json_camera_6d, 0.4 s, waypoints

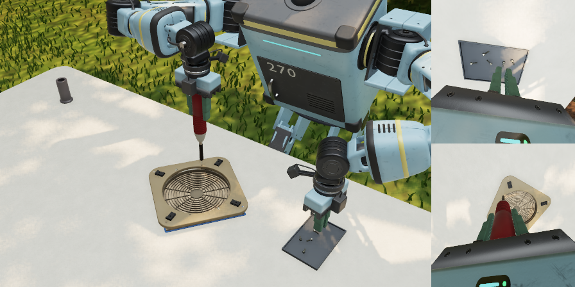R -43 -82 1143, 2 79 61, 81 34 -47, 36. L 255 196 1049, 2 79 61, 71 -44 55, 9. Base. Camera 837, -2 -80 -61
{"right": {"position": [-0.043, -0.082, 1.143], "rotation": [0.585, -0.507, 0.633, 0.811, 0.344, -0.474], "gripper": 0.036}, "left": {"position": [0.255, 0.196, 1.049], "rotation": [-0.706, -0.418, 0.571, 0.708, -0.440, 0.553], "gripper": 0.009}, "base": [0.000, 0.000, 0.000]}

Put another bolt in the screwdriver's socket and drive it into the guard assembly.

{"right": {"position": [-0.043, -0.077, 1.148], "rotation": [0.585, -0.507, 0.633, 0.811, 0.344, -0.474], "gripper": 0.026}, "left": {"position": [0.255, 0.210, 1.061], "rotation": [-0.706, -0.419, 0.571, 0.707, -0.440, 0.553], "gripper": 0.010}, "base": [0.000, 0.000, 0.000]}
